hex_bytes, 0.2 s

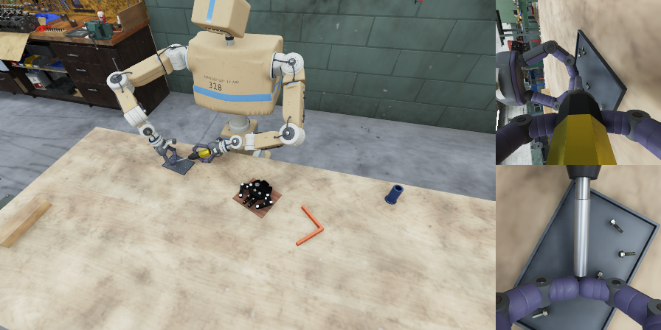R -417 897 865, 34 94 -1, -3 0 -100, 0, tips 0 -7 129, 0 7 130. L -305 852 862, -94 34 1, 34 94 -1, 27, tips 0 23 130, 0 -21 130. Base. Camera 916, -3 73 68, 100 5 0

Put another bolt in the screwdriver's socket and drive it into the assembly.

800800800800800800FFF8008008008008008007FC7FD82A800800800E5D800800800800800800800800800
